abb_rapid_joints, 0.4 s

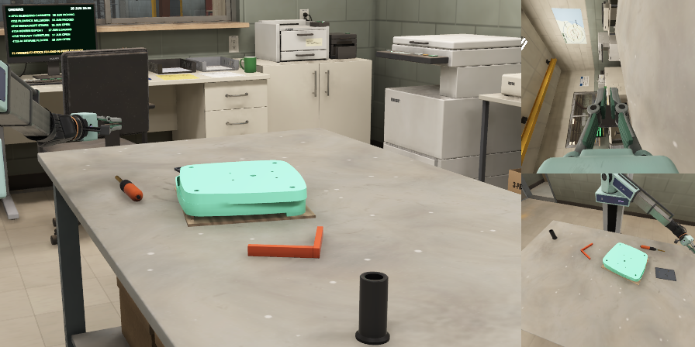R joints -67 71 168 168 -108 -40 23, 538 797 124, 87 49 -7, -4 -8 -100, 7. Torso joints 675. Base. Camera 43 -1250 473, 40 88 -23, 91 -42 -1
MoveAbsJ [-67.2,70.5,168.1,168.1,-108.3,-39.8,22.8], vmax, fine, tool0;
g_MoveTo 6.5;
Set_torso [675.0];
Set_base [0.0,0.0,0.0];

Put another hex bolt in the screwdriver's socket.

MoveAbsJ [-62.8,73.9,178.9,178.9,-86.3,-49.5,-8.6], vmax, fine, tool0;
g_MoveTo 8.2;
